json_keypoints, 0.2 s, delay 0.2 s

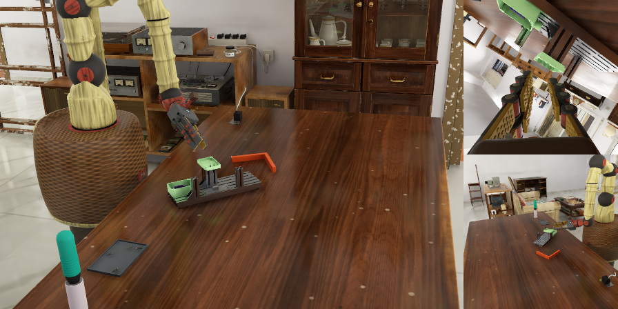R 460 -71 142, 64 -71 -31, 49 68 -55, 24. Base. Camera 1088 -1634 809, -29 87 -39, 95 30 -4
{"arm": {"points": [383.1, 13.7, 178.4, 448.9, -86.0, 153.8, 470.2, -56.3, 129.5]}, "base": [0.0, 0.0, 0.000]}

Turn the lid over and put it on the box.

{"arm": {"points": [376.1, 21.2, 145.0, 451.3, -74.8, 149.8, 460.4, -59.5, 109.6]}, "base": [0.0, 0.2, 0.000]}
